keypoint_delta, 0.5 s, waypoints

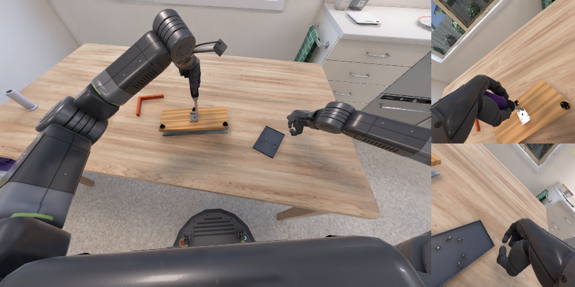R 324 500 382, -1 100 0, 7 0 100, 1, tips 17 36 106, 18 59 108, 7 44 74, -10 40 66, -21 39 60. L -74 344 465, -1 100 -3, -3 -3 -100, 22, tips 15 -27 124, 23 -61 125, 6 -66 125, -10 -43 56, -22 -41 51. Base. Head -3 53. Camera 556, 0 85 53, 100 0 0

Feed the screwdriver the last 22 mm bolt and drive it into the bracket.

R500500500500500496500500505t500500500i500500500m500500500r500500500l500500500 L500509500501500516500499485t503469488i498512496m499514494r500500500l501501501 B500500500
